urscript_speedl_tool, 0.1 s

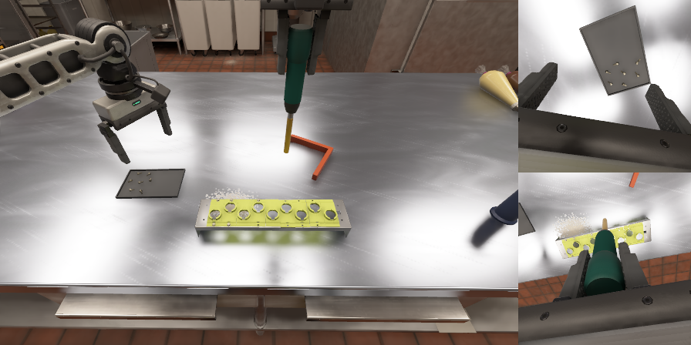R 57 130 362, -1 100 2, 100 1 0, 34. L -256 322 419, -1 100 0, -53 0 -85, 110. Base. Head 0 45. Camera 436, 0 71 71, 100 0 0

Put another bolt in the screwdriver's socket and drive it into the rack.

speedl(in_tool([0.000, 0.000, 0.000, 0.00, 0.00, 0.00]), a=5) # right
rq_move(198) # right
speedl(in_tool([0.015, 0.054, 0.032, 0.01, -0.01, 1.56]), a=5) # left
rq_move(1) # left
set_base([0.000, 0.000, 0.00])
set_head([0.00, 0.00])
